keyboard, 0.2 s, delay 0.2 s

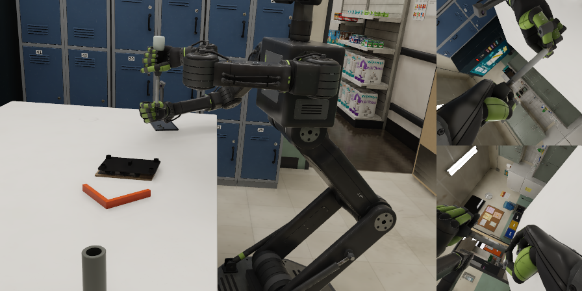R -182 342 1418, 46 -29 -84, -88 0 -48, 0, tips 18 40 106, 19 53 108, 7 45 64, -10 42 58, -22 41 52. L -239 203 1386, -82 5 -57, 55 -17 -82, 0, tips 35 -65 101, 20 -37 69, 6 -36 69, -9 -31 66, -21 -29 65. Base. Camera 507, 2 31 95, 100 -7 0

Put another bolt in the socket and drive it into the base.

L> d1 s1
